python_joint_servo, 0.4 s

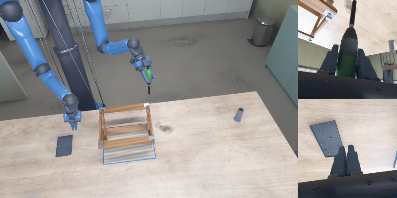R joints -15 7 86 -10 -92 35, 473 -146 894, 4 -17 -99, 34 93 -14, 7. L joints 23 -3 125 8 -83 -10, 507 361 1101, 64 11 -76, -19 98 -1, 38. Torso joints 832. Base. Camera 1428 -93 2051, -60 29 -74, 46 89 -3
right.servo_j([-0.269, 0.114, 1.493, -0.171, -1.603, 0.609])
right.gripper.move(0.007)
left.servo_j([0.399, -0.044, 2.184, 0.144, -1.449, -0.174])
left.gripper.move(0.038)
torso.move(0.832)
base.move(0.000, 0.000, 0.000)

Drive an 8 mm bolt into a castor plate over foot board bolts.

right.servo_j([-0.149, 0.083, 1.366, -0.223, -1.418, 1.103])
right.gripper.move(0.008)
left.servo_j([0.399, -0.044, 2.187, 0.144, -1.451, -0.173])
left.gripper.move(0.029)
